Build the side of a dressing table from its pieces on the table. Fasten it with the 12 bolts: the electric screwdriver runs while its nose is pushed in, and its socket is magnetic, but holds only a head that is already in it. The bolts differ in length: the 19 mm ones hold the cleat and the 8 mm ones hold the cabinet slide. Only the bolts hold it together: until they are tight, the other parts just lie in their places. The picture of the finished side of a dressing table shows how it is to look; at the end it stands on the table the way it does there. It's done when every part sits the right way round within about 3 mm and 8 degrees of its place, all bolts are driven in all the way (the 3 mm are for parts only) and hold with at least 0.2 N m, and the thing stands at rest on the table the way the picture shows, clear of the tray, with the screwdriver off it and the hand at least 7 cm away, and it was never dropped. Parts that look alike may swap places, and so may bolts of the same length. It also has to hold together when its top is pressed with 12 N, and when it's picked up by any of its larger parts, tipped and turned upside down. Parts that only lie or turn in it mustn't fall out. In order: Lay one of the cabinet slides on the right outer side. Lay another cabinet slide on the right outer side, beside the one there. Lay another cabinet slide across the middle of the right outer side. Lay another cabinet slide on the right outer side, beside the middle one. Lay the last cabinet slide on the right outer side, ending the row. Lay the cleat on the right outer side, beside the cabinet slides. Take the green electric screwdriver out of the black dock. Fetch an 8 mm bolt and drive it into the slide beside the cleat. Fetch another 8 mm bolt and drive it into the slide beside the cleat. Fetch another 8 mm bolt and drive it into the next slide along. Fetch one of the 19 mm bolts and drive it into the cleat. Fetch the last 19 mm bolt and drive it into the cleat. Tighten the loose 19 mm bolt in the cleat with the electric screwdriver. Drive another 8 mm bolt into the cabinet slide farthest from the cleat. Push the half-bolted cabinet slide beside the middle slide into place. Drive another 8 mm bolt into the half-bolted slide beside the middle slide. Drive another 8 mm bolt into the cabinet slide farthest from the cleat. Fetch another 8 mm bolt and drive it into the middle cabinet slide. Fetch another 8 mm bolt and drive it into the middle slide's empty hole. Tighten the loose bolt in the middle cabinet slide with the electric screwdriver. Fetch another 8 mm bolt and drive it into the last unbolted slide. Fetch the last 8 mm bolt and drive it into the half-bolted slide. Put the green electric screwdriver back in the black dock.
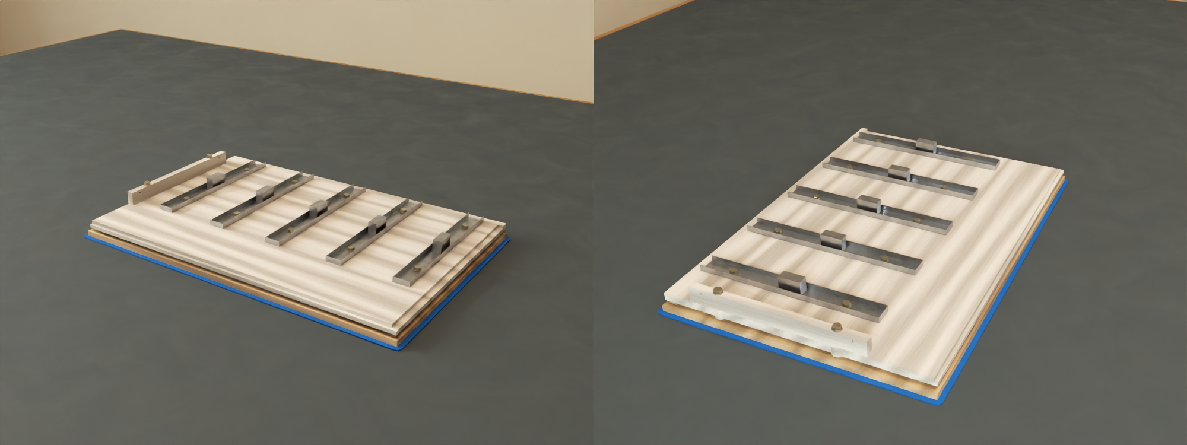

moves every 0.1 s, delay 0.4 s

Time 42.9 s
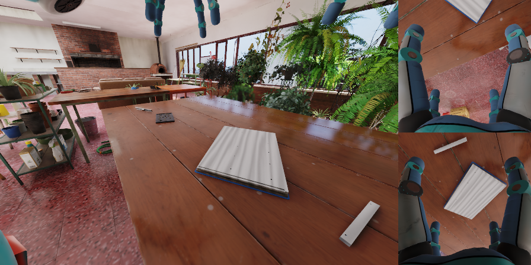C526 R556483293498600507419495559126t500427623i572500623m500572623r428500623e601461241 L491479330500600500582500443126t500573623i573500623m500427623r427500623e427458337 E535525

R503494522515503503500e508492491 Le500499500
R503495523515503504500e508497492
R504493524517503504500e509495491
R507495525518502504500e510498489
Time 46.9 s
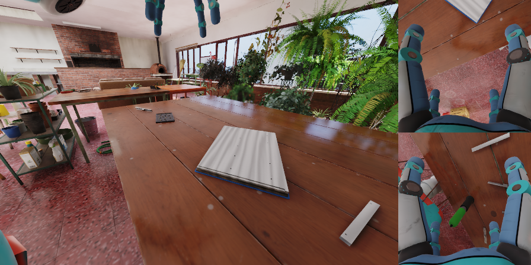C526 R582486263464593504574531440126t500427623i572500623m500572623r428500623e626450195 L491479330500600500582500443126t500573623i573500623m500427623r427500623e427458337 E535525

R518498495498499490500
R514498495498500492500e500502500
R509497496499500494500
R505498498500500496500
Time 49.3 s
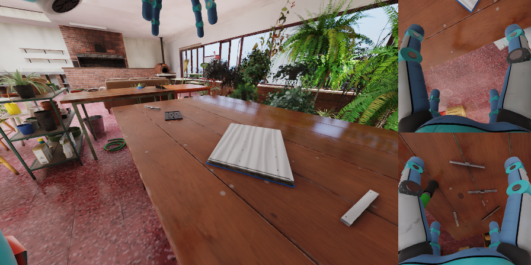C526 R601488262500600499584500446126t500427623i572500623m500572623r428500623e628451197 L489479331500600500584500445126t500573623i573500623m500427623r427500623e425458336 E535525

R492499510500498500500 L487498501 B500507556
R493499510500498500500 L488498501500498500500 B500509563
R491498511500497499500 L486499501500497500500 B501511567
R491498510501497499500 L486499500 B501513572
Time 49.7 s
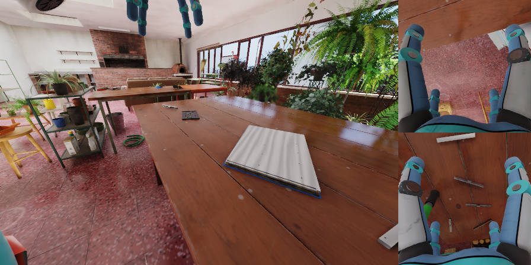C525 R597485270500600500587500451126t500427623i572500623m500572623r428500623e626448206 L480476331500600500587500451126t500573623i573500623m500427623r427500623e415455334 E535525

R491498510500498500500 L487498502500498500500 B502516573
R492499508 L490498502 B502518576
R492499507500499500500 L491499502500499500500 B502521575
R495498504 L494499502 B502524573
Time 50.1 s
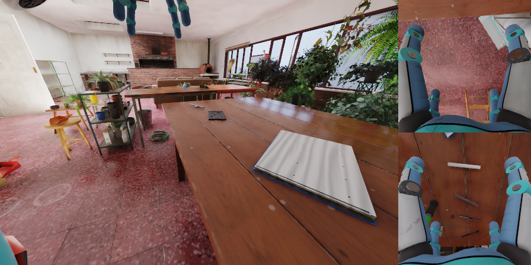C525 R594489273500600499589500455126t500427623i572500623m500572623r428500623e625451210 L475479329500600500589500455126t500573623i573500623m500427623r427500623e410458329 E535525

R495498502 L495498502 B502527573
R495499502 L496498504 B502530570
R496499500500501500500 L498499504500501500500 B501533566
R498498498 L500499504500502500500e499498499 B501536561
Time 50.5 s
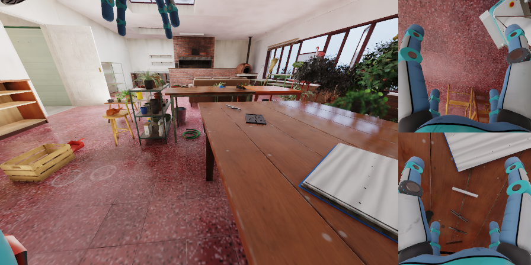C525 R587489278500600499590499457126t500427623i572500623m500572623r428500623e620451216 L467479331500600500590500456126t500573623i573500623m500427623r427500623e402457328 E535525

R498498496501502500500 L501498503 B501539561
R496498499 L500498505500501500500 B501541554
R499499498500502500500 L502499505500502500500 B500544549
R500499494500502500500 L504498504500502500500 B499547542
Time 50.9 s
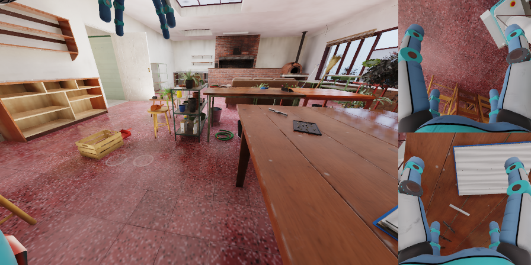C525 R589489275500600499590499457126t500427623i572500623m500572623r428500623e623452214 L469480329500600500590500456126t500573623i573500623m500427623r427500623e404458323 E535525

R500499493500502500500 L506499504500503500500 B498549537
R500498494500503500500 L506499503 B498551534
R499498496 L503498503500502500500 B498553530
R500498495500502500500 L505499504500502500500 B498555521
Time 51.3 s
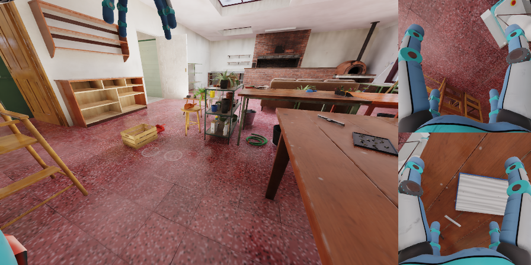C525 R590489274500600500588500453126t500427623i572500623m500572623r428500623e624452212 L472480331500600500588500453126t500573623i573500623m500427623r427500623e407458325 E535525

R502499491500503500500 L509498503501503500500 B497557513
R503499489500503500500 L510498502501503500500 B497559506
R502498490500502500500 L507498500500503500500 B496559514
R497498499 L497498499500500500500 B496558519
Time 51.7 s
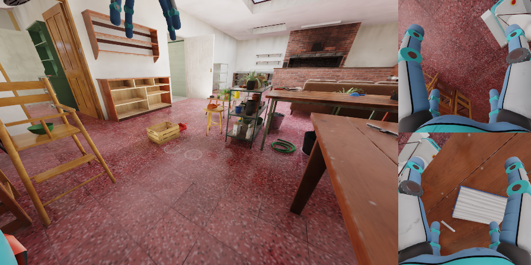C525 R588489276500600500586500450126t500427623i572500623m500572623r428500623e623451215 L472479339500600500586500449126t500573623i573500623m500427623r427500623e408458332 E535525

R495498503500499500500 L493499499 B499559518
B508559517
R501499497500501500500 L504499502500501499500 B522560493
R512500487500505500500 L523500504500505500500 B535559478
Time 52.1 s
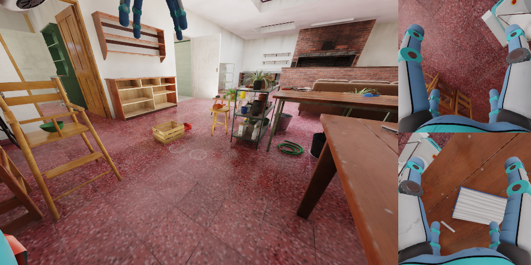C526 R586490271500600500584500446126t500427623i572500623m500572623r428500623e620452210 L474480340500600500583500445126t500573623i573500623m500427623r427500623e409459334 E535525

R515501482500506501500 L529499503500506501500 B545558477
R508499486499504501500 L517498501e516498505 B554556477
R502498493 L507499500500502500500 B560555477
R502498498500501500500 L504499500 B564554477
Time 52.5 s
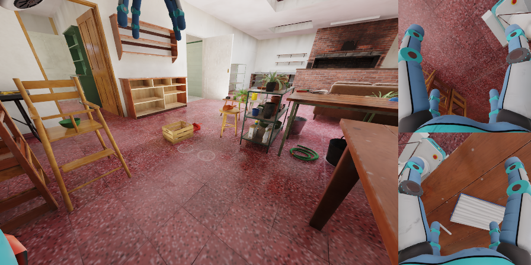C525 R589488272501600500584499445126t500427623i572500623m500572623r428500623e625450211 L477479341501600500584500445126t500573623i573500623m500427623r427500623e414458336 E535525

R503499497 L503499498 B564553476
R502498497 L502498498 B562552476
R501498497 L501498497 B556551476
L501497497 B547551476
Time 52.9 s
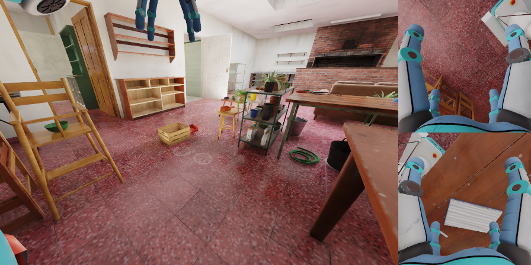C525 R595489267500600499581500441126t500427623i572500623m500572623r428500623e629451205 L486480342500600500580500440126t500573623i573500623m500427623r427500623e422459338 E535525

R500498497 L501498496 B536550476
R500497495 B524550476
R501498496 L500498497 B511550475
R500498495 L502498496 B505550470
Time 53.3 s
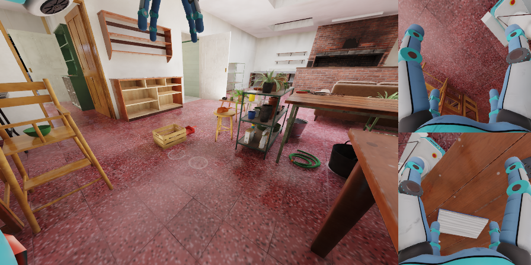C525 R595493264500600499580500440126t500427623i572500623m500572623r428500623e627455201 L487484340500600500580500439126t500573623i573500623m500427623r427500623e423463337 E535525

R502498494 B502548483
R498500505500498500500 L493499499500498500500 B502547487
R498499504500499499500 L494500499 B502546477
R502498492500502499500 L505498497500502499500 B502546462
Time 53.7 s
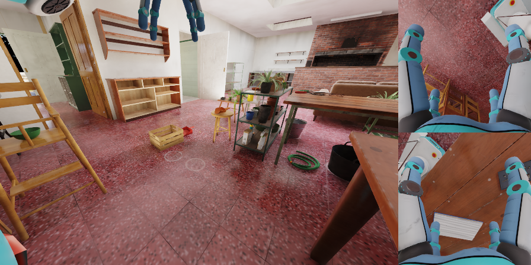C524 R595488265500600499578500438126t500427623i572500623m500572623r428500623e625450201 L489479344500600500578500438126t500573623i573500623m500427623r427500623e424458343 E535525

R508498483500504500500 L517498496500504500500 B500545459
R507499487 L515498498 B499543458
R504498492500501500500 L509499498500502500500 B499541456
R504498492500501500500 L508498497 B499539448
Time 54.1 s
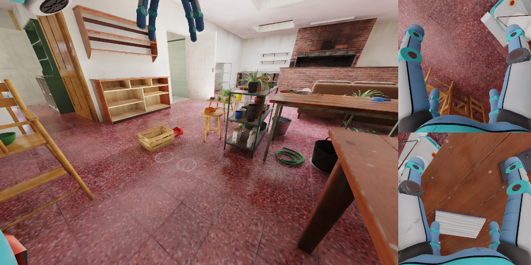C524 R594488266500600499580499440126t500427623i572500623m500572623r428500623e626450202 L487479343500600500580500439126t500573623i573500623m500427623r427500623e423458342 E535525

R507499487500503500500 L515499496500503500500 B498538435
R510499482500504500500 L521499495500504500500 B497536428
R509498482500504500500 L519498494500504500500 B496533427
R505498488 L511497495 B495530428
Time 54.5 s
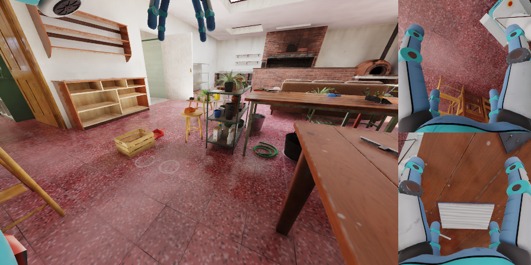C525 R597489256500600500578500438126t500427623i572500623m500572623r428500623e628451192 L492480335500600500578500437126t500573623i573500623m500427623r427500623e428459336 E535525

R505498492 L508499496 B495527426
R506499493 L508499495 B495524426
R506499493500501500500 L508498496501501500500 B496521422
R506499492 L509498495 B496518421
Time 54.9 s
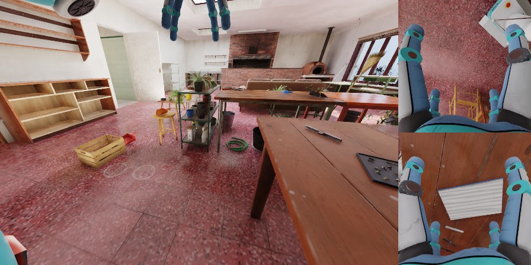C525 R604489244500600500573500432126t500427623i572500623m500572623r428500623e630451179 L505480331500600500572500431126t500573623i573500623m500427623r427500623e441459337 E535525

R506498493500501500500 L507499495 B497515420
R505498493 L507499495 B497512421
R505499496 L505498496 B498509422
R504499497 L503498496 B499506425
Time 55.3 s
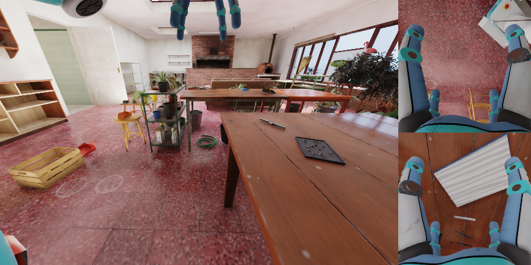C525 R607489244500600500573500431126t500427623i572500623m500572623r428500623e631451178 L509480332500600500572500431126t500573623i573500623m500427623r427500623e445459339 E535525

R504498500500499500500 L501499497 B499504427
R503498500 L500499496 B500501429
R503499501500499500500 L499498496500499500500 B501499435
R502499504500498500500 L497498498500498500500 B501497440
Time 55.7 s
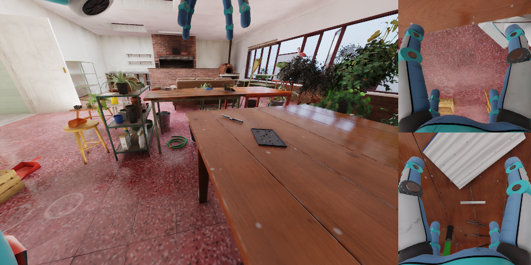C526 R608493243500600500572500431126t500427623i572500623m500572623r428500623e630454176 L510484331500600501572501431126t500573623i573500623m500427623r427500623e446462339 E535525

R501498506500498500500 L494499499500497500500 B501495447
R500498507500498500500 L493499499500497499500 B502493454
R499499509500497500500 L492499499500497499500 B502491460
R499499510500497500500 L491499499499497500500 B501490468
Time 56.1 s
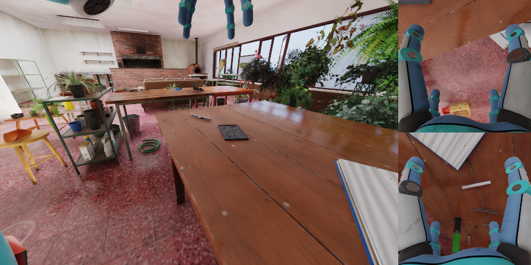C525 R608489243500600500573500432126t500427623i572500623m500572623r428500623e628451176 L509480330500600501573501431126t500573623i573500623m500427623r427500623e445458340 E535525

R498498511500497500500 L488498498499497500500 B501488476
R497498511500496499500 L487498498500497500500 B500487483
R497499512500496499500 L488498499500497500500 B499486494
R496498512500496500500 L486498499500496500500
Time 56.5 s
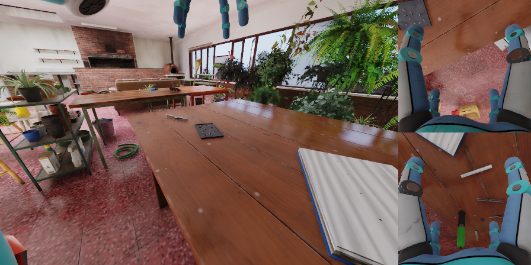C525 R608489248500600500576500435126t500427623i572500623m500572623r428500623e629451180 L506480330500600501576500435126t500573623i573500623m500427623r427500623e441458341 E535525

R495498510500497500500 L488498498
R497498506 L492499498500498500500
R499499503500499500500 L496499499
R499499501 L498499500
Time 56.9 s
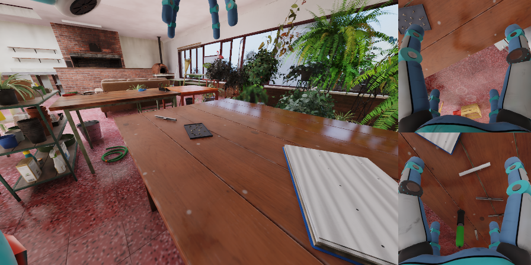C525 R605491250500600499581499441126t500427623i572500623m500572623r428500623e627453183 L497481325500600500580500440126t500573623i573500623m500427623r427500623e432460334 E535525

R499498500
hold
hold
R500499499
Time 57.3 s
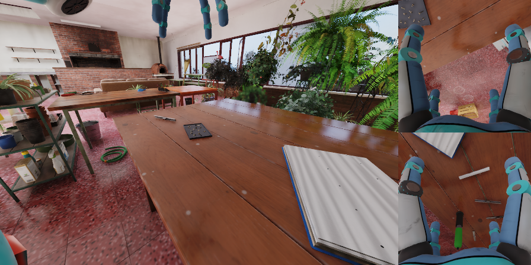C525 R604491254500600499583499444126t500427623i572500623m500572623r428500623e627454187 L493481325500600500582500443126t500573623i573500623m500427623r427500623e429460334 E535525

R500499498 L501498499
R499498499 L499498499 B500500500
hold
hold
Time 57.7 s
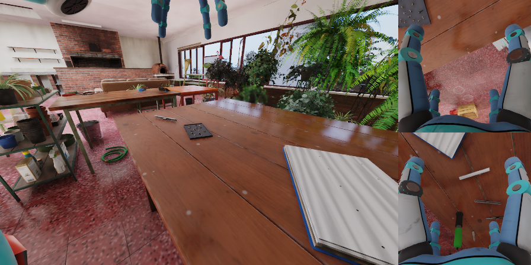C525 R604490254500600499583500444126t500427623i572500623m500572623r428500623e627454188 L493481325500600500582500443126t500573623i573500623m500427623r427500623e429460334 E535525

R499497497 L500498498
hold
R501500499
hold
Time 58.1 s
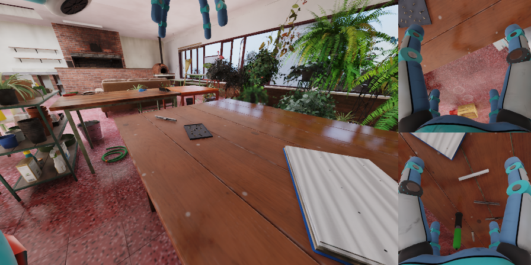C525 R604491254500600499583500444126t500427623i572500623m500572623r428500623e627454188 L493482325500600500582500443126t500573623i573500623m500427623r427500623e428460334 E535525

hold
hold
R499498500
hold
